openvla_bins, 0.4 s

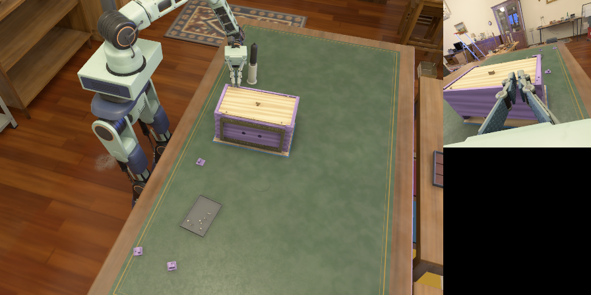R 60 -272 1600, -1 84 -54, -100 0 1, 7. Base. Camera 2000, -1 -64 -77

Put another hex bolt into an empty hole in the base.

126 128 129 128 128 128 11 128 128 128
